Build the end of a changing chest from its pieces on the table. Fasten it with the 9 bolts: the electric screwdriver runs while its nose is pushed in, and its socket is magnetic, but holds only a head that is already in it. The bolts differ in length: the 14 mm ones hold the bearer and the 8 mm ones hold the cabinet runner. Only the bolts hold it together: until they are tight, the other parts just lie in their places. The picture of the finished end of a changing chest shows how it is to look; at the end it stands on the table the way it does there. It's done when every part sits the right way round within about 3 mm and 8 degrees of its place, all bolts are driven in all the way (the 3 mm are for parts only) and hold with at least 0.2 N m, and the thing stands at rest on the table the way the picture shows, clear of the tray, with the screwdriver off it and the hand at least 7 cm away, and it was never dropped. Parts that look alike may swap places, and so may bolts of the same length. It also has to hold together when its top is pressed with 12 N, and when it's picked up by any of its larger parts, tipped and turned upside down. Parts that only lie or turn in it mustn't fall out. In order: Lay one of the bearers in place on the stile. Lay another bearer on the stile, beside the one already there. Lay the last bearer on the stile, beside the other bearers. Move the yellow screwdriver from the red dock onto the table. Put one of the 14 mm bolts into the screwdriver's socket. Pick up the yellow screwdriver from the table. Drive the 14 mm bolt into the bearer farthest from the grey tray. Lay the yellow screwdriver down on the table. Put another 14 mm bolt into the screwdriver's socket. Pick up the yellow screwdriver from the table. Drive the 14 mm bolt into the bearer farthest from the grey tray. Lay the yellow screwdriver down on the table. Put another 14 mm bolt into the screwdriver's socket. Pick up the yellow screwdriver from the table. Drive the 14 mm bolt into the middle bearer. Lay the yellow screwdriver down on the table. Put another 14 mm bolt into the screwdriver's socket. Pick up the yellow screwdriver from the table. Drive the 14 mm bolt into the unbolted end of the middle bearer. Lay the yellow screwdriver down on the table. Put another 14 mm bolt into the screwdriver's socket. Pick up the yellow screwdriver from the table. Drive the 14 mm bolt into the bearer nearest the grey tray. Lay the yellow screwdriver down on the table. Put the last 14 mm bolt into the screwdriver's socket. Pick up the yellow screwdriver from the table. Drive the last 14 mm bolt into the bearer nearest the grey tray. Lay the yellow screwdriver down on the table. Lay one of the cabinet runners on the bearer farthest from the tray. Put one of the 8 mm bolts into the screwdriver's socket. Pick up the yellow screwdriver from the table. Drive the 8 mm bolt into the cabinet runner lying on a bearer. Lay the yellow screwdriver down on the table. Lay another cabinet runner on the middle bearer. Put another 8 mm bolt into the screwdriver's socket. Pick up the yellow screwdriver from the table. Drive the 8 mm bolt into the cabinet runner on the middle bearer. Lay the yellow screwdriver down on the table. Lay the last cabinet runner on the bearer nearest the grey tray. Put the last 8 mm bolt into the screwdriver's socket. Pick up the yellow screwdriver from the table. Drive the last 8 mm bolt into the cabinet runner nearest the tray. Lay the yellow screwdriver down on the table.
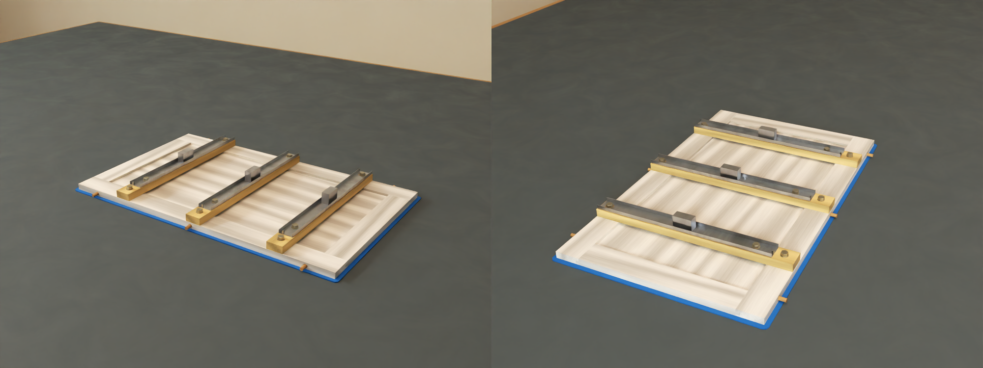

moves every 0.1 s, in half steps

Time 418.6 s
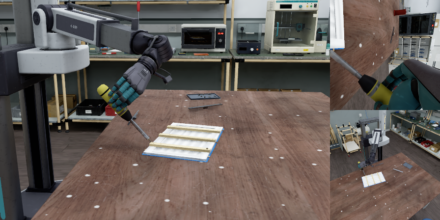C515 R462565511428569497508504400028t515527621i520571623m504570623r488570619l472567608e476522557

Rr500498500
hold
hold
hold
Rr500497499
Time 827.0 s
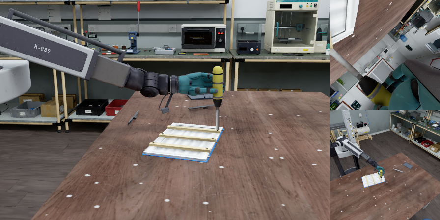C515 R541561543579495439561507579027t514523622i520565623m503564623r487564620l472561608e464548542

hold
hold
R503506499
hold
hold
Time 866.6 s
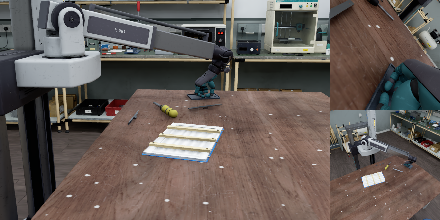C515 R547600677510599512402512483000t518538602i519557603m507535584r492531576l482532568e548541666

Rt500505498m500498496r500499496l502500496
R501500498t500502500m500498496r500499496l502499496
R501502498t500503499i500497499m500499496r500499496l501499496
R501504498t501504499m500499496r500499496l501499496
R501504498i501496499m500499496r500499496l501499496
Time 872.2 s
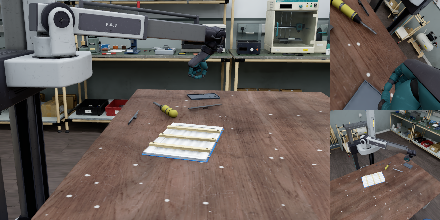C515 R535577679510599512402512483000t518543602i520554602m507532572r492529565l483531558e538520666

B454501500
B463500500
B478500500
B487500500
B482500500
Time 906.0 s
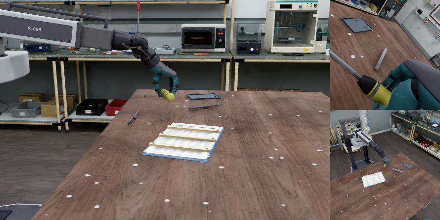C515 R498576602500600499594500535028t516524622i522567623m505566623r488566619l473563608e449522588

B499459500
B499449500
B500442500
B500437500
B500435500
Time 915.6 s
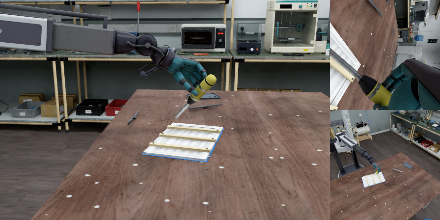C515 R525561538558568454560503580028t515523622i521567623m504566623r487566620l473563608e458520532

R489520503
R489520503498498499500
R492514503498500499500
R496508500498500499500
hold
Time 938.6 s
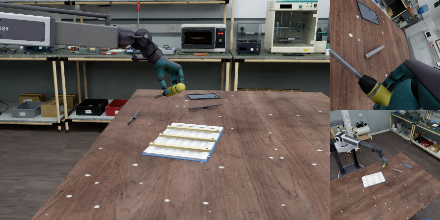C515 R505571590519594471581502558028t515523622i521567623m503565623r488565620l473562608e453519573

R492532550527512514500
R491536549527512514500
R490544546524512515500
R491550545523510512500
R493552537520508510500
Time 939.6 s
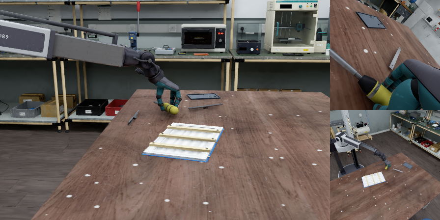C515 R501592609501600498588500547028t515523622i521567623m504566623r488565620l473562608e457536581

hold
hold
R499496497
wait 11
Rt501526491
hold
hold
hold
R501500498
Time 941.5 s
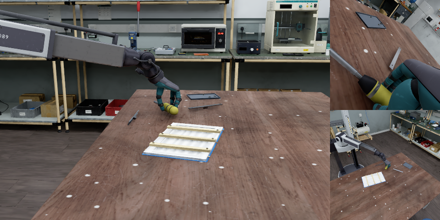C515 R501592609501600499588500547028t515523622i521567623m504566623r488565620l473562608e457536580

R501502498
R501502498502500501500
R501502498
R501504498504500500500
R499504497
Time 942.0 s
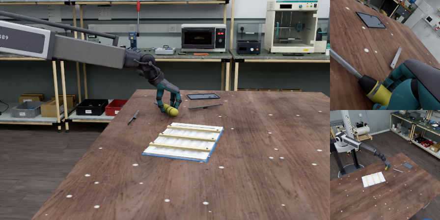C515 R501594609500600501588500547028t515523622i521567623m504566623r488565620l473562608e457538580

R499502497502500501500
R501502498502500501500
R501500498
R501496498
hold
R501498498
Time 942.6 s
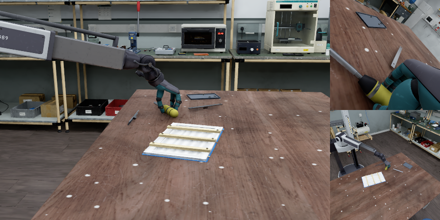C515 R501594608500600501588499547028t515523622i521567623m504566623r488565620l473562608e457538579

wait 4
R501500498t501523492i500488497m500492497
Rt500511498i500494499m500496499r500498499
Rt500499500i500501500m500501500r500501500
Rl500501500
Ri500501500m500501500r500501500
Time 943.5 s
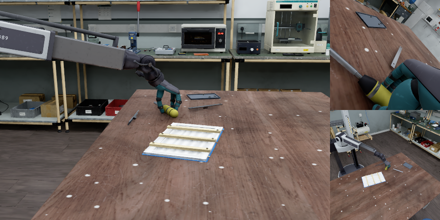C515 R501594608500600501588499547031t516521623i521568623m504567624r488566620l473562608e457539579

Rt500500499i500501500m500501500r500501500l500502500
Rt500499500i500502500m500502500r500502500l500503500
Rt500495500i500506500m500506500r500506500l500507500
Ri500507500m500508500r500509500l500512500
Rt500498500i500505500l500511500
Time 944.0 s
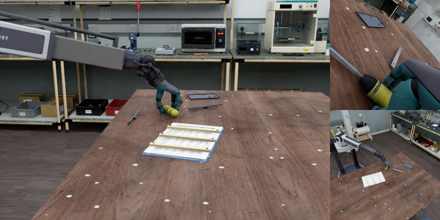C515 R501595608500600501588499547040t515518622i521573623m504572624r487572620l473570608e457539579

Rt500502500
Rr500501499
Rt500503500i500499500m500499500r500499499
Rt499498500i500502500m500502500r500502500l500503499
Rt499494500i500506500m500506500r500506500l500506499
Rt500492500i500508500m500508500r500508500l500508498
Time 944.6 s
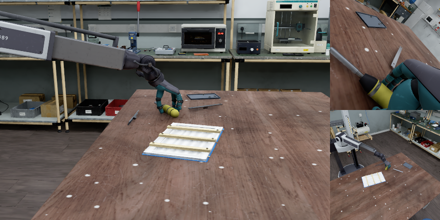C515 R501594608500600501588499547045t515518622i521577623m504578624r487577620l473579607e457539579

Rm500506499
hold
hold
R501494498
R501490498
R501480498500502500500
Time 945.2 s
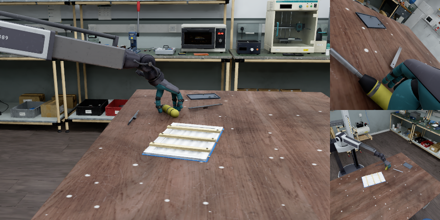C515 R501593608500600501588499547056t515512622i521583623m504583623r487583619l473585606e457538579

R501470498500504500500
R503462499499506502500
R503458499497508501500
R503464499498508499500
R503476499498506499500
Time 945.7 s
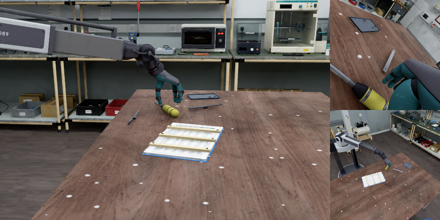C515 R501584608500600500591500542056t515512622i521583623m504583623r487583619l473585606e456530581

R503486499
hold
hold
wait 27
Rt500499500i500501500m500499500
Rt500494500i499507499m501488498r500494499l500498501
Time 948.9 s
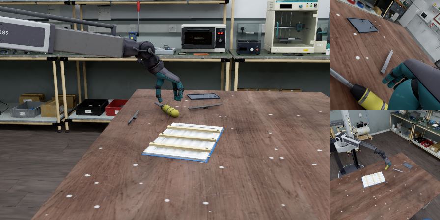C515 R501583609500600500591500541057t515511622i521584623m504583623r487583619l473585606e456528581

Rt500486500i497514497m501470487r501475493l502483501
Rt500482500i496517496m502460473r502460479l505462492
Rt500484499i496514496m502469471r503457465l508454475
Rm501483481r503471466l507465466
Rm501494492r502487478l504484476
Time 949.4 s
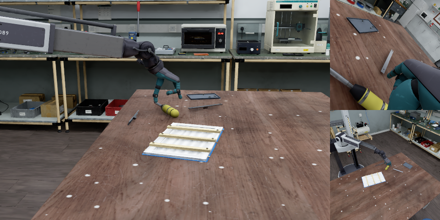C515 R501583609500600500591500541066t515491622i516603619m506540593r491533583l480535581e456528581

Rm500495493l502495486
Rl502499495
Rr500500499l502499496
hold
Rt500501500l501500498
R500500496499498502500t500505500i500497501
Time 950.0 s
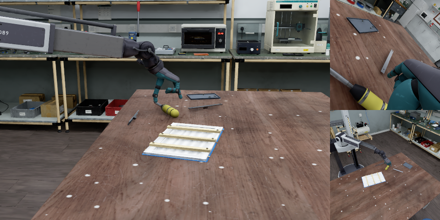C515 R501583609500600500591500541064t515491622i516603618m506536587r491532579l481532571e456528581

R496500494499494502500t500509500i500494502
R490500488499486502500t500511500i500491503l501500500
R485500481500478504500t500511500i500492502
R482500477496472507500t499511500i499492502
R481500477496470507500t499511500i499492501
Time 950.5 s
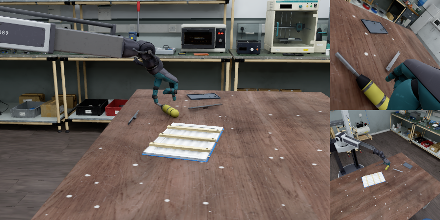C515 R498583605497600497582504557042t515507622i515592622m506536587r491532579l481532571e457528576

R481500477496470507500t500509500i500492501
R478500477496470507500t500507500i500491501
R478502477495470506500t500505500i500491501
R479502476495472506500t500504500i500490500
R479502476495472506500t500503500i500493500
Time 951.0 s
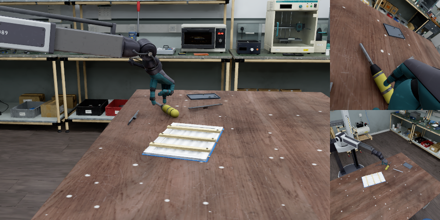C515 R492583599493599491564511576025t515517622i515578623m506536587r491532579l481532571e458526569

R480500478495470504500t500504500i500495500
R478500477495470504500t500506500i499495500
R479500476495470506500
R479500476493470505500t501500500
R480500478494470504500t500501500
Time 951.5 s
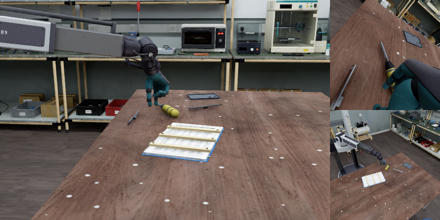C515 R486584593493599484542517589017t515522622i515572623m506536587r491532579l481532571e459525564

R477500479494470504500t500501500i500498500r500500499l501500500
R478500477494470504500t500507499i501494500m501500497r500499497l501500498
R480504478494474504500t501512497i502488498m501498496r500499496l502499496
R482506482494476504500t501512497i502488498m501498496r500499496
R487508486495482502500t499497501i499505500m500501502r500500501l500501502
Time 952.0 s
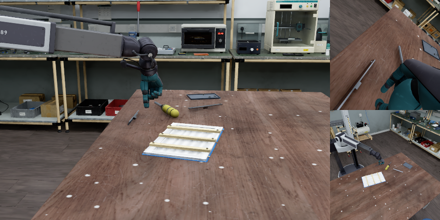C515 R480584588496597477517523596002t516531620i516561622m507534583r491531576l482531567e459525562

R496510491t499492502l500501502
R498508495499498502500
Rl500501502
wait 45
Rt500498500i500502500
R501500498501504498500t500497500i500504500
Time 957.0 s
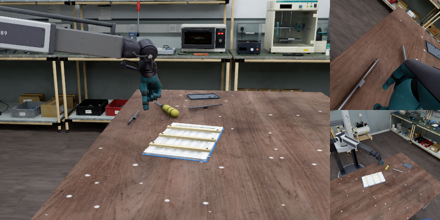C515 R479586587496597476513525596015t515523622i515571623m507537587r491531578l481533570e459526562

R498500499503508499500t500497500
R495502502503518499500
R494502504503528499500
R493502505503532499500
R491502504505534498500
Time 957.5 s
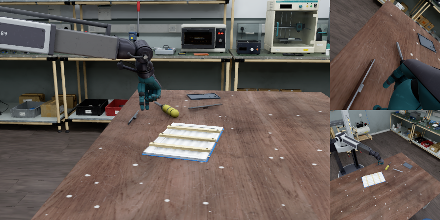C515 R478586588493597479532522592020t515521622i515575623m507537587r491531578l481533570e454527561

R491502504505536498500
R491502504504536497500
R491502504504536497500
R491502504504536497500
R491502504505534496500
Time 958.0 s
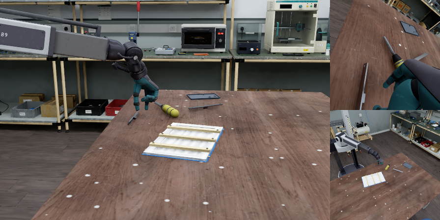C515 R475587589489598485558519579020t515521622i515575623m507537587r491531578l481533570e445528562

R488504505503534495500
R489504503502536496500
R491504504504536497500
R491502504502534496500
R491502504503536495500
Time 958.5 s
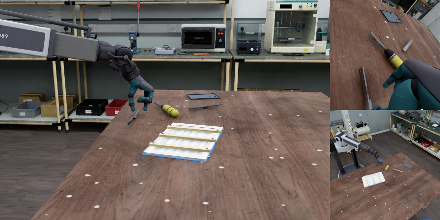C515 R472588591488599492583514554020t515520622i515575623m507537587r491531578l481533570e436529565

R491502504503536495500
R488504505502536496500
R488504505500536496500
R490502506500534496500
R491502504500534496500
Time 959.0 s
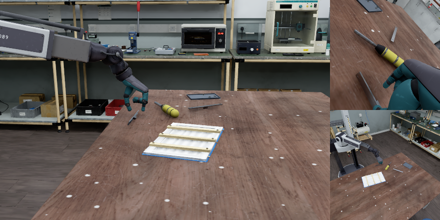C515 R469589593491600497597510524020t515520622i515575623m507537587r491531578l481533570e428531571

R491504504500536496500
R491504504500536496500
R490502506500536496500
R491504504499532497500
R493510505499524497500
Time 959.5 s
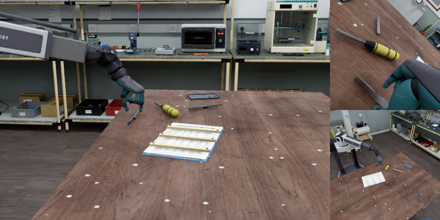C515 R467590595494600500600506492020t515520622i515575623m507537587r491531578l481533570e422532579

R496516503501514498500
R497520501500508500500
R498518499
R498512499
R500506500
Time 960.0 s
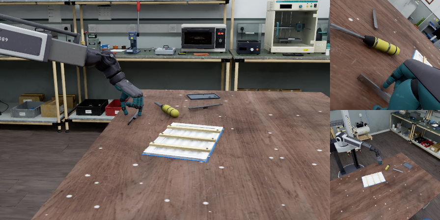C515 R466594596495600500599505484020t515520622i515575623m507537587r491531578l481533570e421536581

hold
hold
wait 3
R499498497
R495498497503500499500
R492500498
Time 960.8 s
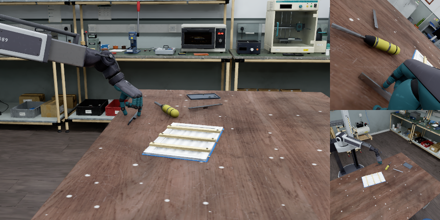C515 R465594596495600501599505485020t515520622i515575623m507537587r491531578l481533570e421536581

R492500498
R492500498
R491500500
R491498500
R492498498
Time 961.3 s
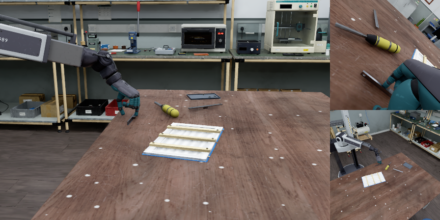C515 R462594596495600501599505485020t515520622i515575623m507537587r491531578l481533570e418536581

R494498499
R493500501
R493500501
R491498500
R494486499
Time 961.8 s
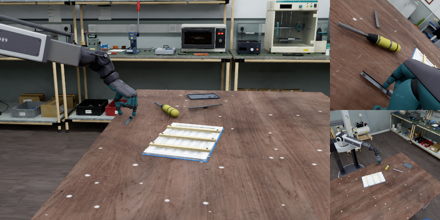C515 R460594596495600501599505485020t515520622i515575623m507537587r491531578l481533570e416536581

R498472499
R503474499
hold
hold
hold
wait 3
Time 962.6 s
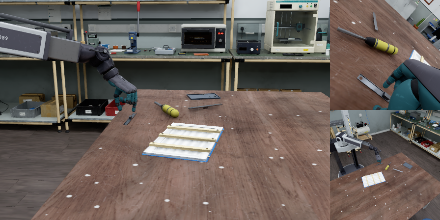C515 R460590597495600501599505485020t515520622i515575623m507537587r491531578l481533570e416532581

R501496498
R501488498
R501480498499498502500t500503500i500498500
R504472497499494502500i501500500l501500500
R506472496502486501500t501507499i501495500m500499498r500500498l501499499
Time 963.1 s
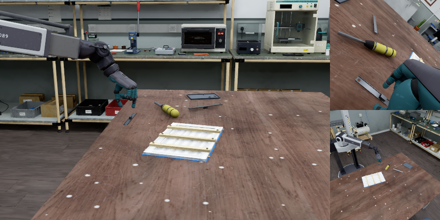C515 R460585596495600500599505488017t515523622i515574623m507537587r491531578l482533570e416529580

R508482493501478503500t501511498i501490499m500498496r500499496l501499496
R511492492500472504500t501511497i501489499m500498496r500499496l502499496
R513498491500470504500t501509498i501491499m500498496r500499496l502500496
R513500493501468503500t499493502i499506501m500501503r500501503l500501502
R512500490501468503500r500501503l500500502
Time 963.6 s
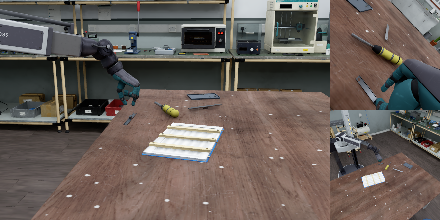C515 R462584595492600498599508515005t516531621i516566623m507535584r491531576l483532567e419526574

R511500492500468504500t499490502l500500502
R513500491500466504500l500501502
R511500492500466504500l500501503
R511500492500468504500
R511500492498468504500
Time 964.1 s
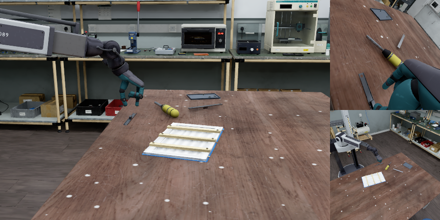C515 R465584593489599494589512544015t515524622i515572623m507536586r491531578l482532570e426526568

R512500490498468504500l500500501
R511500492498468504500
R513500493498468504500
R513498491498466504500
R511498492497466505500
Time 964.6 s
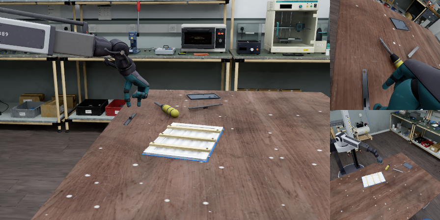C515 R468584591489599488571516568015t515523622i515572623m507536586r491531578l482532570e434525564

R511500492498468504500
R511500492498468504500
R511498492496468503500
R513498493496468503500
R511500492496468503500
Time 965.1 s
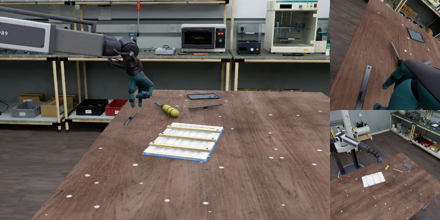C515 R470584589491598482547520586015t515523622i515572623m507536586r491531578l482532570e442525562

R511500492496468503500
R511500492496468503500
R511500492496468503500
R511502492496468503500
R509506491497472501500
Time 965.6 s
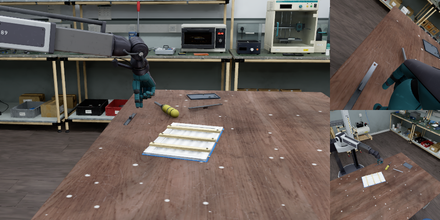C515 R473584588495597477520524595015t515523622i515572623m507536586r491531578l482532570e451525562

R507508495497480501500
R505510496499490502500
R504508497499496502500
R501504498500498500500
hold
